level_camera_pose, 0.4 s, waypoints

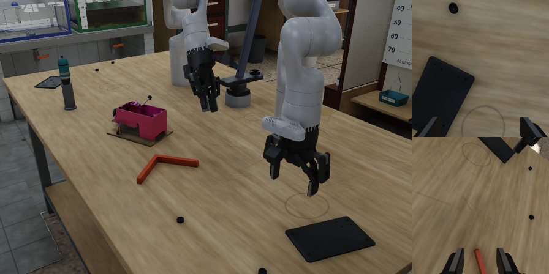R 8 408 1002, 17 85 -51, -52 -36 -78, 39. L 186 470 708, 0 100 1, -71 -1 70, 85. Camera 586, 0 46 89, 100 0 0
R502602500517585449448464422039 L546618427500600501429499570085

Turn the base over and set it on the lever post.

R518611485520578440430468436039 L561627411500600500401500514085
